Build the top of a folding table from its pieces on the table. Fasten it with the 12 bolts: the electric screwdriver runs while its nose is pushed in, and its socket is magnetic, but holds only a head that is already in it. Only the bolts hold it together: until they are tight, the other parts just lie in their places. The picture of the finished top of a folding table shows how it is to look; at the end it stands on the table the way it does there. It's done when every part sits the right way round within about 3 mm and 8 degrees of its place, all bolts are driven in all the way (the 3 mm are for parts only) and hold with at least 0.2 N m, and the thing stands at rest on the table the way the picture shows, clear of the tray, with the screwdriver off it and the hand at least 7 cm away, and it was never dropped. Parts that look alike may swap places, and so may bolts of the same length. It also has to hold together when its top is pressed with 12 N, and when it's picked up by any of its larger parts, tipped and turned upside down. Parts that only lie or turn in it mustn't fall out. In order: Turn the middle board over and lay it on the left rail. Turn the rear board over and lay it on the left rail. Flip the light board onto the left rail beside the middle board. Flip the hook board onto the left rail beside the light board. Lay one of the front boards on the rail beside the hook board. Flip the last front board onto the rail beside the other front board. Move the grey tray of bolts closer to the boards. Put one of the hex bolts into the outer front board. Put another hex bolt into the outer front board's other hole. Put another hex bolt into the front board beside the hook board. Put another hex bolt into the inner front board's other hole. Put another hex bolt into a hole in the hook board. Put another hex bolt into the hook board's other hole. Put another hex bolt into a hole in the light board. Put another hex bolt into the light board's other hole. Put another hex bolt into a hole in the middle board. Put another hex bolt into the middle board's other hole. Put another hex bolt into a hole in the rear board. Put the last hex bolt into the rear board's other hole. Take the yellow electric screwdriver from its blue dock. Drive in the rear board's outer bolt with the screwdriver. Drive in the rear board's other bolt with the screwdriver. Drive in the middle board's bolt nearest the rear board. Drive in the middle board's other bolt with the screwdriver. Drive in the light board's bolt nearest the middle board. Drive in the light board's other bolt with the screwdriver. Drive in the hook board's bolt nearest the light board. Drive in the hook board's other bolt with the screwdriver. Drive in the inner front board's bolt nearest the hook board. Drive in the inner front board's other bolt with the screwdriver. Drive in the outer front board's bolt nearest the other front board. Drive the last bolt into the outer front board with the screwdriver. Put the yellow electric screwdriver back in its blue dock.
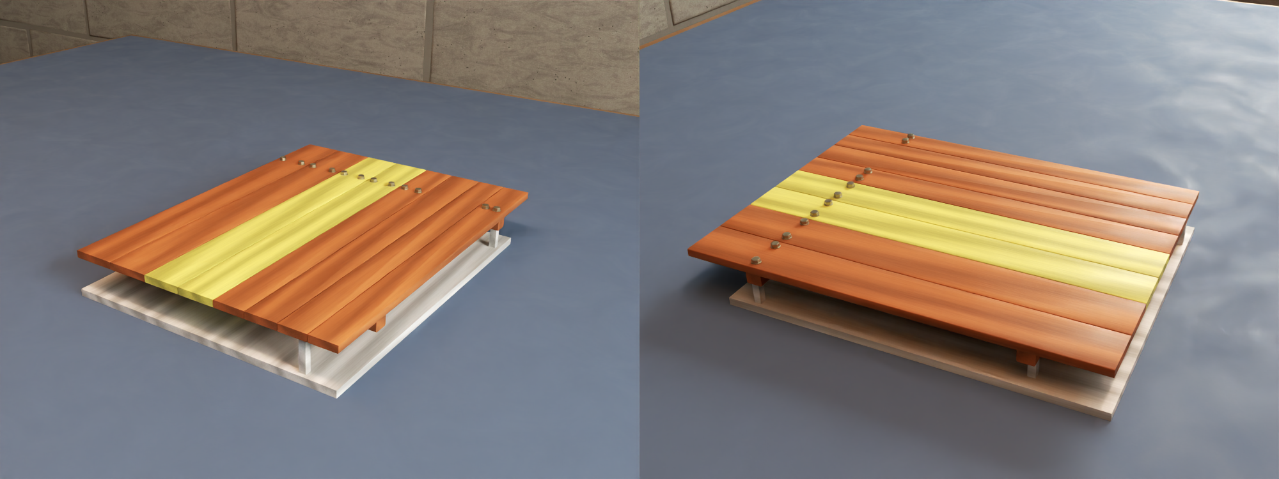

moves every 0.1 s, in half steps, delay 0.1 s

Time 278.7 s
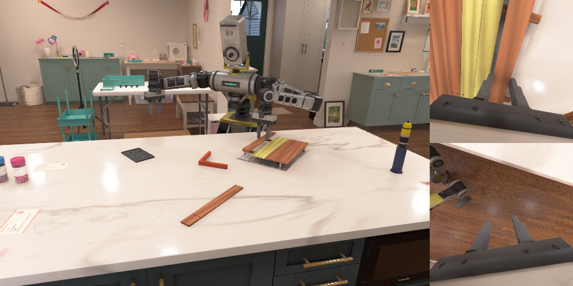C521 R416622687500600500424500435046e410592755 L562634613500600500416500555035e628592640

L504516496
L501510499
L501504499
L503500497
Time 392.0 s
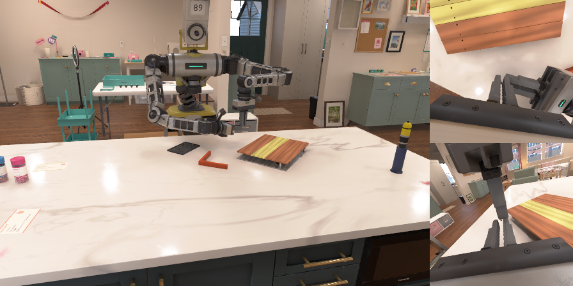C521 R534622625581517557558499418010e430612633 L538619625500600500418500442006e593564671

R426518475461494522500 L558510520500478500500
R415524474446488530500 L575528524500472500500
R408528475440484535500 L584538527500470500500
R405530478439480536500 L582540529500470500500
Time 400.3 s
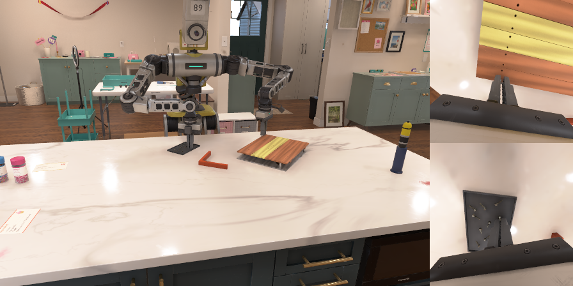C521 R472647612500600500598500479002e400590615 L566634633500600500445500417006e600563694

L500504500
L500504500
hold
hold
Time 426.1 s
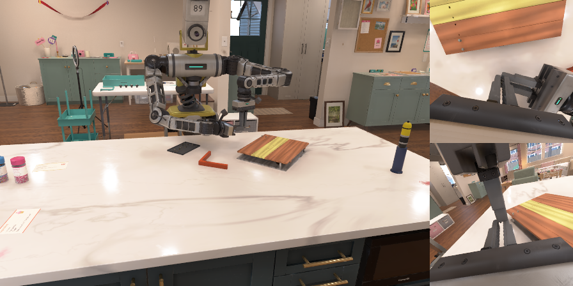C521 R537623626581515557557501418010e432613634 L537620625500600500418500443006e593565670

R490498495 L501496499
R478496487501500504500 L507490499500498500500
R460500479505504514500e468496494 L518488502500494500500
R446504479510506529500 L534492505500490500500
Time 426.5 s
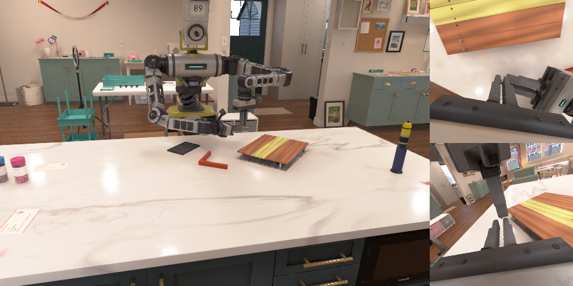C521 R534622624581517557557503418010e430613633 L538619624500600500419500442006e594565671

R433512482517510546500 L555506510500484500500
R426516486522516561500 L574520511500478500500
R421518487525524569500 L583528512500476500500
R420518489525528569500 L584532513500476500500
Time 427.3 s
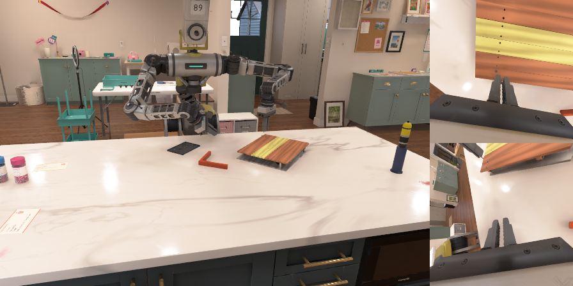C521 R499629618560569541489557419010e400601622 L570629629499600499442499419006e600562694

R416516487512550562500 L527522503501492499500
R416516487510554559500 L510514502
R414514488504558555500
R413512487500560554500
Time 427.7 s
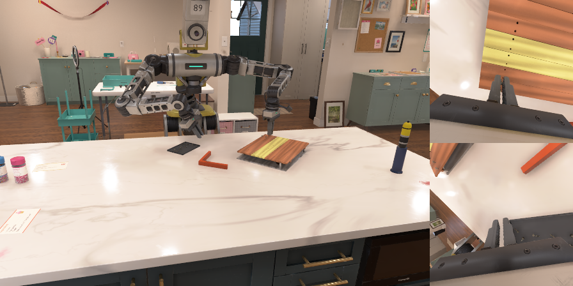C521 R483632615541587528442549435010e393596621 L574633630500600500445500417006e600562695

R414512485496562549500
R416516487493562546500
R417516488489562542500
R427518488485558537500
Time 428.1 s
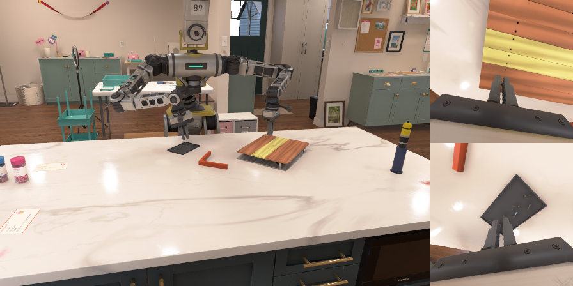C521 R464635613517598511407519469010e386592622 L574632630500600500445500417006e600562695

R443526487487546528500
R462530488492530518500
R482528492497514508500
R496520496
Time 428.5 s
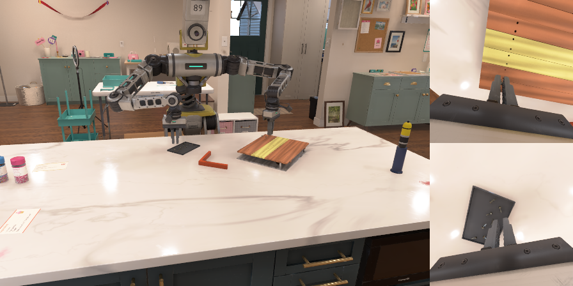C521 R453641610500600501400500498010e382591624 L574632630500600500445500417006e600562695

R500510497
R500504500
hold
hold
hold
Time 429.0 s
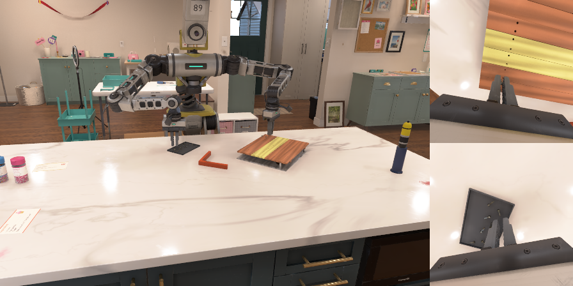C521 R453643610500600500400500498010e382592624 L574632630500600500445500417006e600562695

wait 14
R501500499498500504505
R500502494498500515500 L499502496
R501504489500500524496 L497506494
R502506487500500524500 L496506496
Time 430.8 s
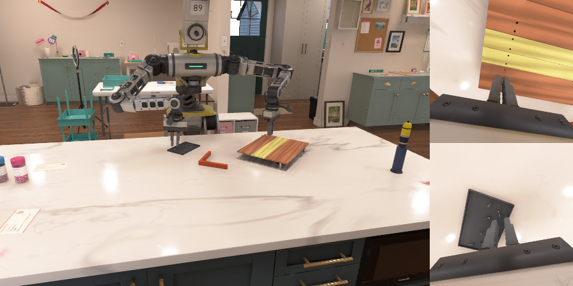C521 R453643609493600500400493498015e385592623 L574633629500600500445500417006e600562695

R502508490499500517500e532496482 L496506496
R500510494
R500512500500500503500e503490492 L499504499
R499510501
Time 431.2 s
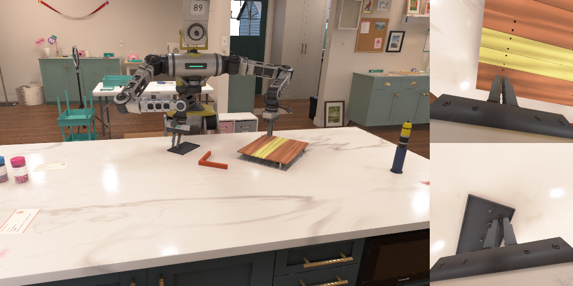C521 R453645607483599500402483498011e391592619 L573634628500600500445500417006e600563693

R500506500 L500504500
R500504500 L500504500
L500506500
L500508500
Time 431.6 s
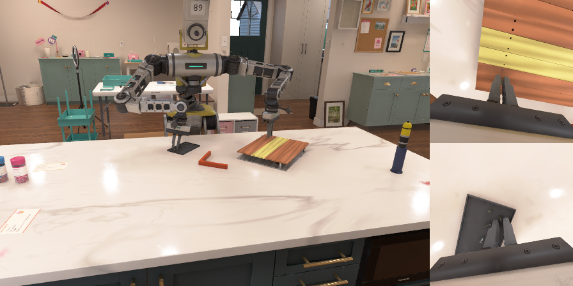C521 R453646607482598499402482498011e392591618 L573635628500600500445500417006e600563693

L500508500
hold
L500502500
R500502500500500500497
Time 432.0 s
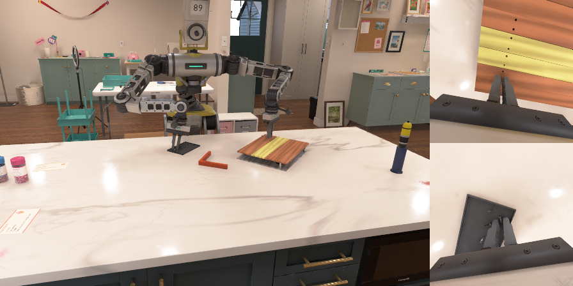C521 R453646607482598500402482498011e392591618 L573636628500600500445500417006e600564693

hold
hold
R500502500500500497500
R503502500500500492500
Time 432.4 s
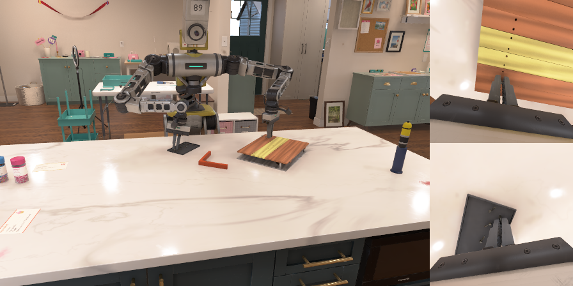C521 R453646607483598499402483498005e392591618 L573636628500600500445500417006e600564693

R503504500501500486500
R503504500500500482500
R503504500501500480500
R503504500501500483500
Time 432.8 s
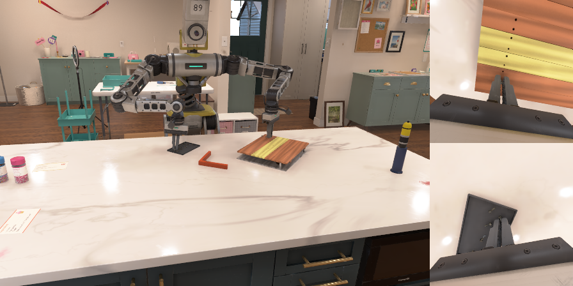C521 R454646607495600500400495498005e385591621 L573636628500600500445500417006e600564693

R503502500501500489500
L501502499
hold
R500502500500500500495 L500500500
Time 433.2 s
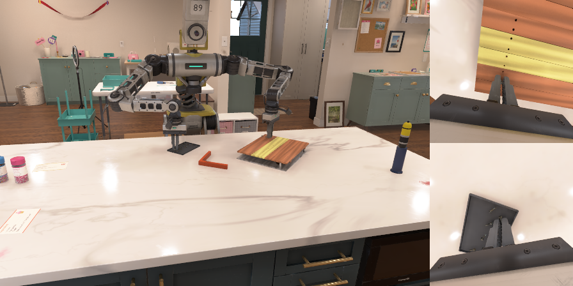C521 R454647607500600500400500498005e383591623 L573636628500600500445500417006e600564693

hold
hold
hold
hold
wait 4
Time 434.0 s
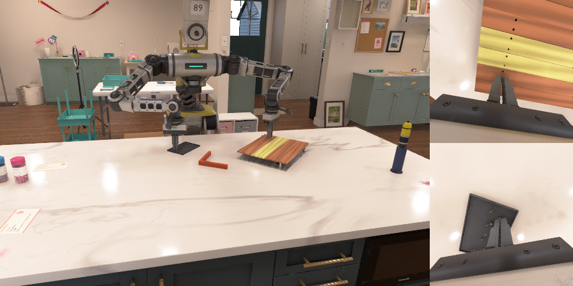C521 R454647607500600500400500498002e383591623 L573636628500600500445500417006e600564693

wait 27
R500500500
R499492501
R499478501 L500502500
R500456500
R503440497 L500502500499500501514
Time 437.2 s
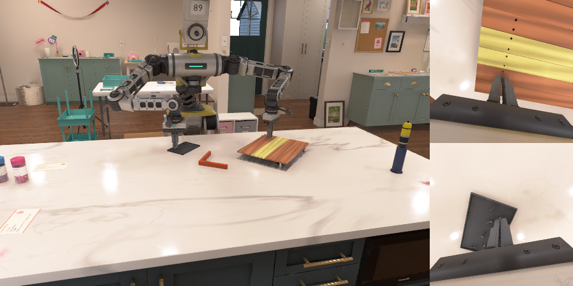C521 R454642607500600500400500498002e383589622 L573636628500600500445500417006e600564693

R506434500501496499500 L500502500499500501509
R512436505504490496500
R534452507509474486500
R556472512514456474500
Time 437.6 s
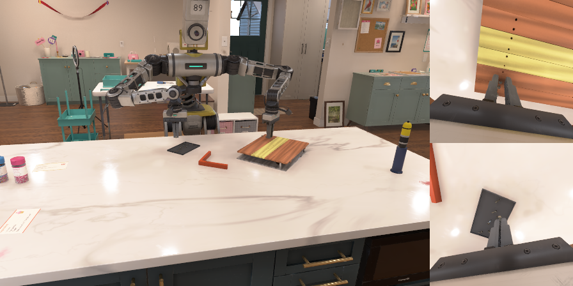C521 R456630608503600502400503492002e384586619 L573636628499600500445499417015e600564693

R576488515515444463500
R585494517512436457500
R588496518508434452500 L499496499
R588496518504436448500 L499488499
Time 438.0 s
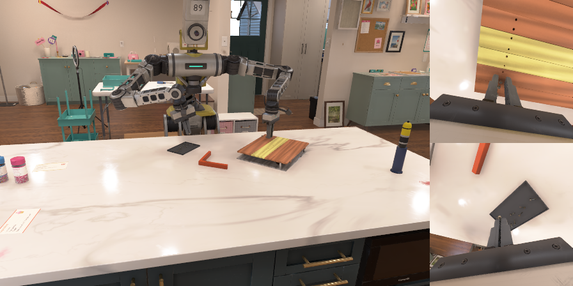C521 R473627611526595518417531453002e388587617 L573636628500600500445499417015e600564693

R587496519500440443500 L493476498
R587496522498442440500 L486466499501504499500
R588496520492444437500 L466458495500510500500
R587494519488448436500 L448454490500518500500
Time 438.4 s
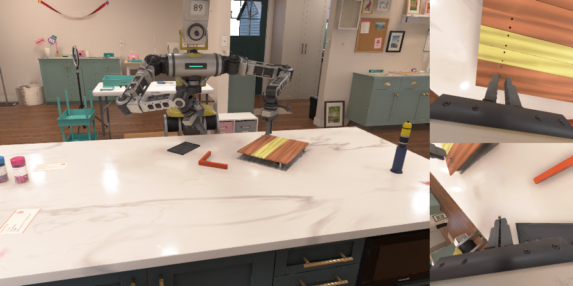C521 R492626615551578536465557425002e395594618 L571631628500600500443500418015e600563693

R587492516484452434500 L430452488500522500500
R586492515481456431500 L417454483501524501500
R584494516478462431500 L412458482501526501500e485498433
R583494514476468428500 L415460483500526500500
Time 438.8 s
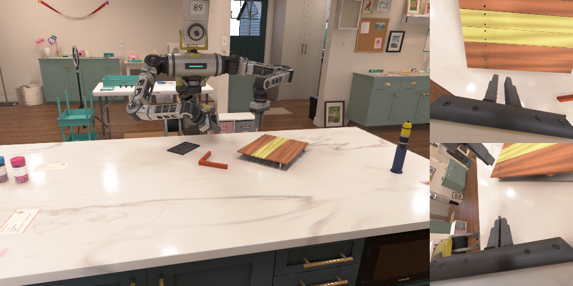C521 R513624619571550550527546416002e409605623 L553619624499600500428499430015e598563681

R580492514474474426500 L424468487500524500500
R578492516474478429500 L435480491500520500500
R574496520478486442500 L458492495500514500500
R564498523482492459500 L479500497
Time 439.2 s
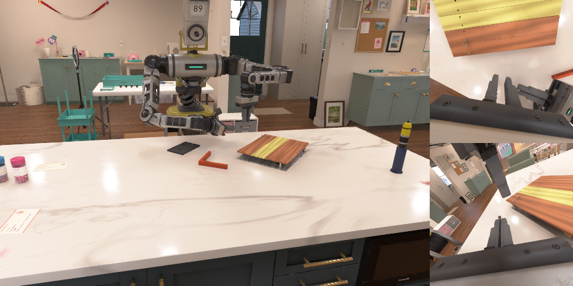C521 R528622622580523556554514417002e421611629 L540615623500600500419500441015e594563671

R546500521490496477500 L493504498
R529500514 L497502500
R512502508499500499500
hold
